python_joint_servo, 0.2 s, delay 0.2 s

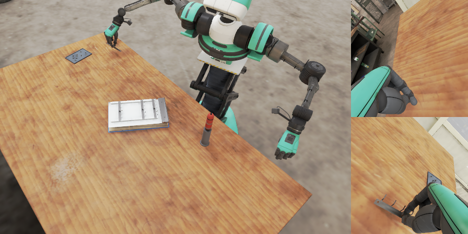R joints 95 133 -101 92 118 -42 -40, 212 -699 56, -1 0 -100, 96 -26 -1, 0, tips 15 39 125, 17 56 127, 6 44 64, -10 43 57, -21 41 52. L joints 70 79 -54 84 82 -56 4, 581 500 124, 1 0 -100, -100 0 -1, 0, tips 10 -56 118, 20 -37 118, 6 -45 63, -10 -43 56, -21 -42 51. Torso joints 178. Base. Camera 1436 392 1115, -61 -29 -74, -49 87 6
right.servo_j([1.650, 2.319, -1.770, 1.614, 2.058, -0.725, -0.691])
right.gripper.move(0.000)
right.move_thumb(0.015, 0.039, 0.125)
right.move_index(0.017, 0.056, 0.127)
right.move_middle(0.006, 0.044, 0.064)
right.move_ring(-0.010, 0.043, 0.057)
right.move_little(-0.021, 0.041, 0.052)
left.servo_j([1.224, 1.378, -0.949, 1.468, 1.423, -0.983, 0.065])
left.gripper.move(0.000)
left.move_thumb(0.010, -0.056, 0.118)
left.move_index(0.020, -0.037, 0.118)
left.move_middle(0.006, -0.045, 0.063)
left.move_ring(-0.010, -0.043, 0.056)
left.move_little(-0.021, -0.042, 0.051)
torso.move(0.178)
base.move(0.000, 0.000, 0.000)

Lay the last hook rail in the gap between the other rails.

right.servo_j([1.749, 2.218, -1.763, 1.527, 2.131, -0.926, -0.978])
right.move_thumb(0.017, 0.049, 0.122)
right.move_index(0.018, 0.046, 0.123)
right.move_ring(-0.011, 0.042, 0.057)
right.move_little(-0.021, 0.040, 0.053)
left.move_thumb(0.017, -0.066, 0.113)
left.move_index(0.021, -0.029, 0.113)
left.move_middle(0.006, -0.044, 0.064)
left.move_little(-0.021, -0.041, 0.051)
